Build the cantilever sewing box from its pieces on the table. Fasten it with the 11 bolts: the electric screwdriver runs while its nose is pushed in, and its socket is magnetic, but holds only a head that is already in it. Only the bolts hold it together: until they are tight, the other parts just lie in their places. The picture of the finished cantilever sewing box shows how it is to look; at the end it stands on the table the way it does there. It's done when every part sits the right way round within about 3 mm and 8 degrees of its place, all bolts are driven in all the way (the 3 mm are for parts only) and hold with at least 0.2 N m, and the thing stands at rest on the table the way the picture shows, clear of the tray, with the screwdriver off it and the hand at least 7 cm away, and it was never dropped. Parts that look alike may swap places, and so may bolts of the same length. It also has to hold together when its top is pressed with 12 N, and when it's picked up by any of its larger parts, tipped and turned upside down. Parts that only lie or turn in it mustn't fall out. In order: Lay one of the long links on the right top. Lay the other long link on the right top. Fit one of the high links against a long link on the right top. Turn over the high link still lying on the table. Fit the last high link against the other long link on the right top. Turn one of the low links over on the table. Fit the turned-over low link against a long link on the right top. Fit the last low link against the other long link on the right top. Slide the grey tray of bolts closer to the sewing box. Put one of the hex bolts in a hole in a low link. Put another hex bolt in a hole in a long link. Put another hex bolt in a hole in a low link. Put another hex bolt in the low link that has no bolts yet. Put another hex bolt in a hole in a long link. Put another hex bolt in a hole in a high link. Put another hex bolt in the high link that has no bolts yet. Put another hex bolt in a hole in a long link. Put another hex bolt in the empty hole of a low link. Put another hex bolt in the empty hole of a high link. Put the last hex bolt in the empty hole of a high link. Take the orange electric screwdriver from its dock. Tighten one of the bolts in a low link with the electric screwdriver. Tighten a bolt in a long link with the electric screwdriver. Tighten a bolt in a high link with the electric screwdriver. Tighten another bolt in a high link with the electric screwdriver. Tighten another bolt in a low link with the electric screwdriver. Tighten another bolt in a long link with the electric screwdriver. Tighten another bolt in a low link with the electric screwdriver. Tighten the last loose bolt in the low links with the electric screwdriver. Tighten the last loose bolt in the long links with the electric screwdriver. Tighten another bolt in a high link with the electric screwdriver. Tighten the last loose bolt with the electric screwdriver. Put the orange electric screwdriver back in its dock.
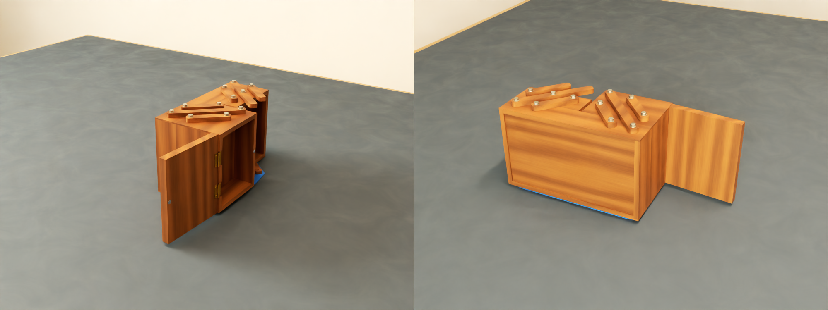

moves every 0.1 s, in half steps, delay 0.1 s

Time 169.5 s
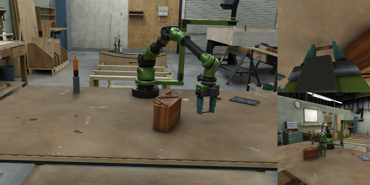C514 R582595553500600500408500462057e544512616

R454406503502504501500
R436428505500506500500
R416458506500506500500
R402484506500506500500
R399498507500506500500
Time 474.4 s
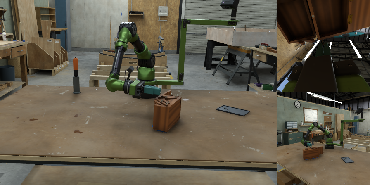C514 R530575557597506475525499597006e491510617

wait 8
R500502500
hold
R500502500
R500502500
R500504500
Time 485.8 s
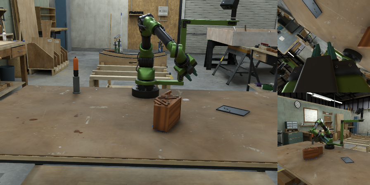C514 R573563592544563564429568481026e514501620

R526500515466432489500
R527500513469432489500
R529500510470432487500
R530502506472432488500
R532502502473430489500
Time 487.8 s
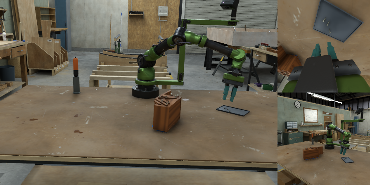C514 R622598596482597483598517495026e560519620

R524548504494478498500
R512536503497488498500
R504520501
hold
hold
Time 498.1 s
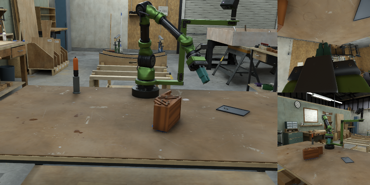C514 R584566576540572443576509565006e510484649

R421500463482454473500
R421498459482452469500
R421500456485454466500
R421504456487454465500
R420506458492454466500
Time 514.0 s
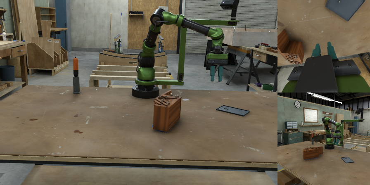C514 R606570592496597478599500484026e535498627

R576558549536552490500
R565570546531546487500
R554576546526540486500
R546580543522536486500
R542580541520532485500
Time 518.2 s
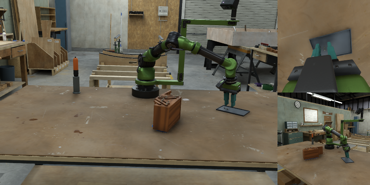C514 R629606611515597517572501431026e548523610

R500500500527498475500
R500500500527498475500
R500500500527498475500
R499502497520500482500
R499504497
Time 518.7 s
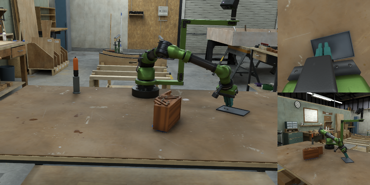C514 R628606611537583541573501432008e534536600

R500506500
R500508500
R500510500
R502510501
R502508501
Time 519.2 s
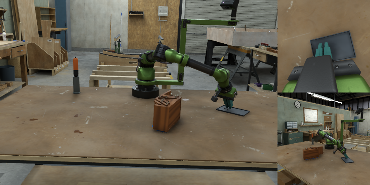C514 R628608611538582542573501432008e534537600

R500508500
R500506500
R500504500500500500492
hold
hold
hold
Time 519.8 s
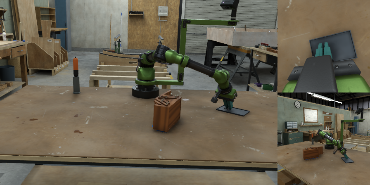C514 R629609611538582542573501432008e534538600

hold
hold
hold
hold
hold
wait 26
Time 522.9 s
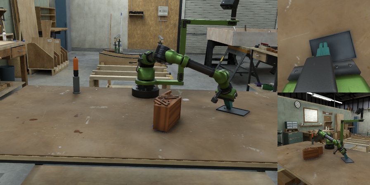C514 R629609611539582542573501432002e534538600

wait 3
R499502502
R499496502
R500490500
R505486496
R507492493
R503502495
R501510498
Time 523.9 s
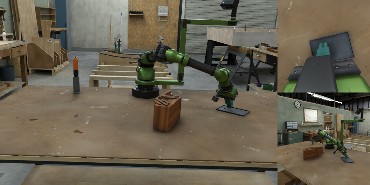C514 R629607610538582542573501432002e535537600

R500512500
R500508500498500499515
R500504500498500499509
hold
hold
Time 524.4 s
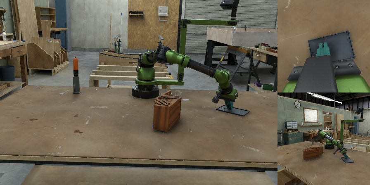C514 R630609610539582542573501432010e535538600

R500498500
R500490500
R498486499497500505515
R495486497487500513500
R491490492474500524500
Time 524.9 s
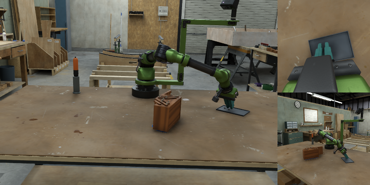C514 R629607610536584540573501432011e536534601

R486496488466500533500
R486500485463500537500e558448546
R486502485460500538500
R487502487463500533500
R488500489469500528500
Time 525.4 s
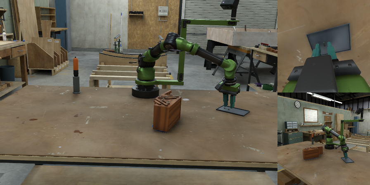C514 R626606607511598513573501431026e548523611

R491500492479500520500
hold
hold
R500500500500500500500
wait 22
R500500500500500500485
R503504499
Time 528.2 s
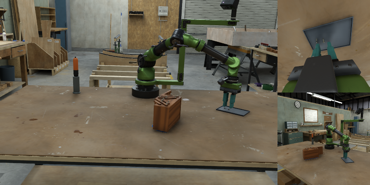C514 R624606605497600498573501431026e555519617

R504508498
R501510498
R499508497
R500508500500502500500
R500508500
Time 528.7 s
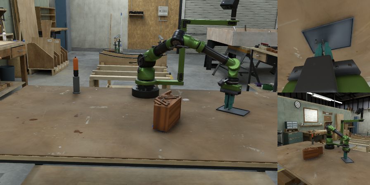C514 R625608604497600498573501431011e556520617

R500508500
R500510500
R500510500
R500508500
R500504500
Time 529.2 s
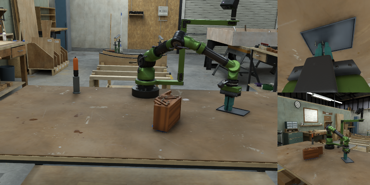C514 R625610605497600498572501431011e557522616

R500504500500500500490
hold
hold
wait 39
R499500502
R499492502
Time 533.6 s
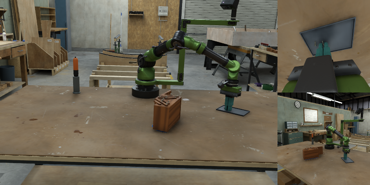C514 R625610605497600498572501431006e557522616

R497478501500502500500
R495462497500506500500
R487446491500516500500
R478434485500528500500
R467424480500540500500e464460510
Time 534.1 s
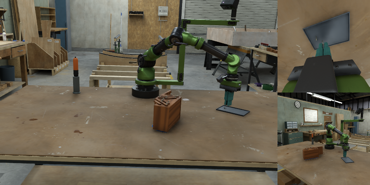C514 R623601603497600498566500425006e554517618

R460414473500550500500
R452410470502560501500
R446412469502566501500
R440422471501570503500
R434434472499574502500
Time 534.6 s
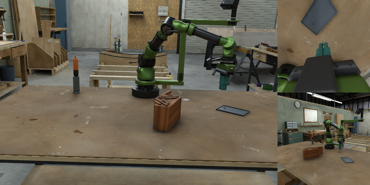C514 R611578596496600500519501402006e543505622

R431452473499576502500
R430466475501578503500e457472517
R430478479504578505500
R431484480506576509500
R435490482510576514500
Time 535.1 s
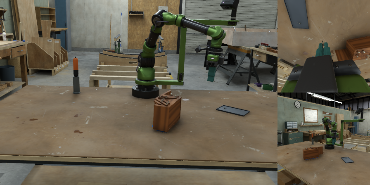C514 R593568590494600504450501413006e532496628

R436496484515574517500
R438500485520572516500
R441502484526572515500
R445500482530572513500
R449500482534570511500
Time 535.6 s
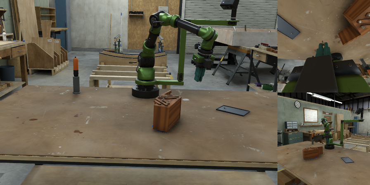C514 R577567585491596528406501465006e530497626

R449502482537568506500
R452502482538566501500
R453502480538566497500
R455504481537566491500e441526472
R455504481536568486500
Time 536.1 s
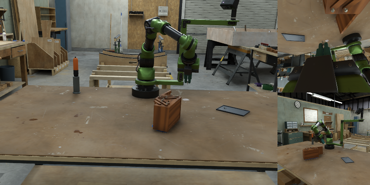C514 R564567580517580558404500528006e523504616

R453504480535568480500
R453504480532566478500
R455504481530566474500
R454504483525566471500
R452504485520568467500
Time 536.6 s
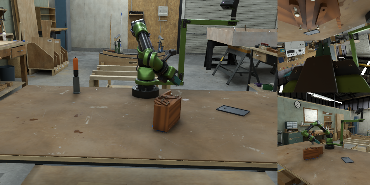C514 R550568574571550549443500582006e501507616

R453502488516568465500
R453502490513566463500
R457504493508558467500
R463506494503550471500
R473510494500538478500
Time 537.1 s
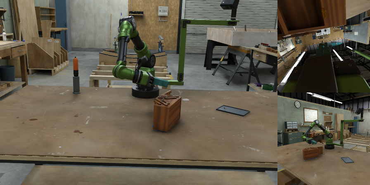C514 R539569572597522507492500600006e490504624

R483516496500526486500
R491516499500514493500
hold
hold
hold
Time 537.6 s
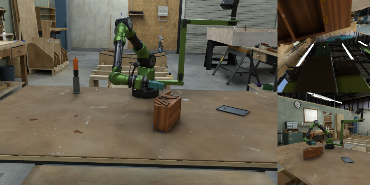C514 R535572571599513490510500600006e485505626

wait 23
R500502490
R499504480501500498500
R498504474
R496504473
R497508476
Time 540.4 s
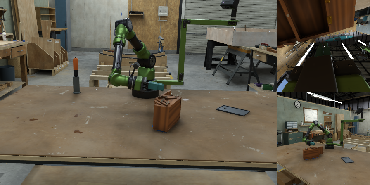C514 R535573568599512491509499600006e485507624

R499510480
R499508487
R498506496
hold
R500504500
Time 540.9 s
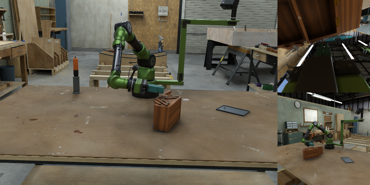C514 R534575564599512491509499600006e484510621

hold
hold
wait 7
R500502500
hold
R500502500
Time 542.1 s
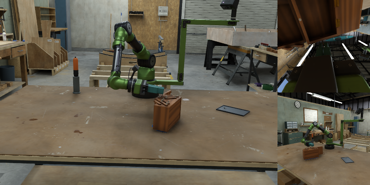C514 R534575564599512491509499600006e484510621

R500502500
hold
R500502500
R500502500
R500502500
R498504499
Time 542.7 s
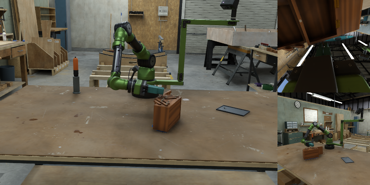C514 R534576564599512491509499600006e484511621

hold
R498506499499500502500
hold
R500500500500500500500
hold
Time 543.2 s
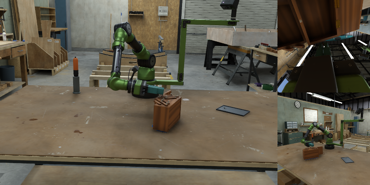C514 R534576563599511491509499600006e484511620

hold
hold
R500500500499500502500
hold
hold
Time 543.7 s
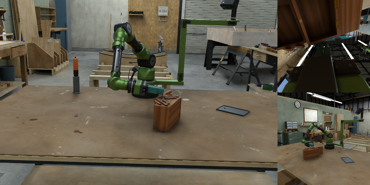C514 R534576564599512491509499600006e484511620

hold
hold
hold
hold
R500498500
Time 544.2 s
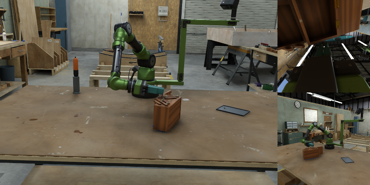C514 R534576564599512491509499600006e484511620

hold
R497498501
hold
R498500499
R500502500
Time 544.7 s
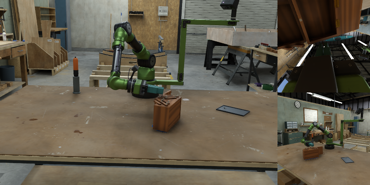C514 R534575564599512491509499600006e484511621

hold
R500502500
R500502500
R500502500
R500502500
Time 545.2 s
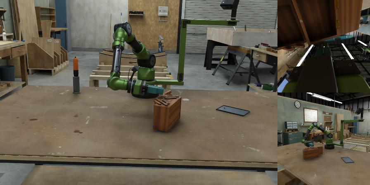C514 R534576564599512491509499600006e484511620

R500502500
R500502500
R500504500
hold
hold
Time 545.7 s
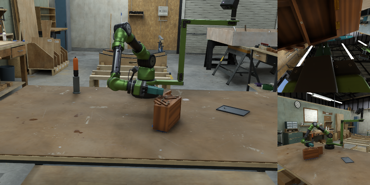C514 R534577564599512491509499600006e484511620

R501502498
hold
hold
R500500500
hold
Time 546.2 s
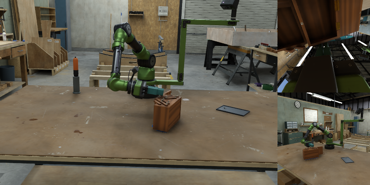C514 R534577563599512491509499600006e484512620

hold
hold
hold
hold
hold
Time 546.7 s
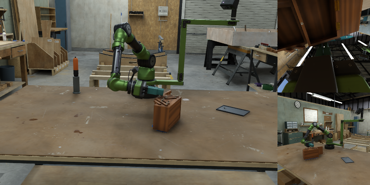C514 R534577564599512491509499600006e484512620

hold
hold
hold
hold
hold
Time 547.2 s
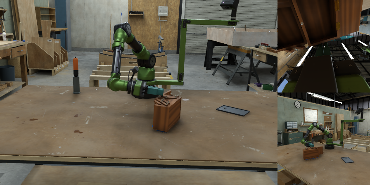C514 R534577564599512491509499600006e484512620

hold
hold
hold
hold
hold
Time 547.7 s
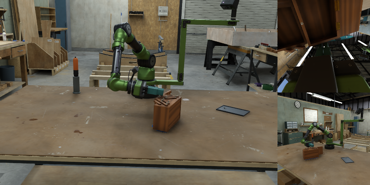C514 R534577564599512491509499600006e484512620

hold
hold
hold
hold
hold
